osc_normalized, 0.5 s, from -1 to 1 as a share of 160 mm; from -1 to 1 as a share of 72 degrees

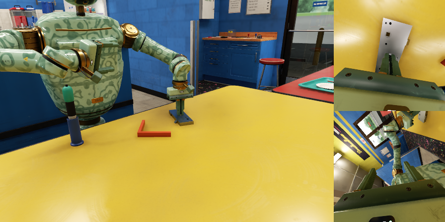R 468 -59 314, -27 96 -6, -31 -14 -94, 77. L 477 252 29, -1 0 -100, -42 -91 0, 5. Base. Camera 1204 -444 411, -72 61 -35, 65 76 -3

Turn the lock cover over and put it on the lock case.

[0.000, 0.000, 0.000, 0.000, 0.000, 0.000, -0.41, -0.002, 0.001, 0.002, 0.000, 0.000, 0.000, 0.05, 0.000, 0.000, 0.000]
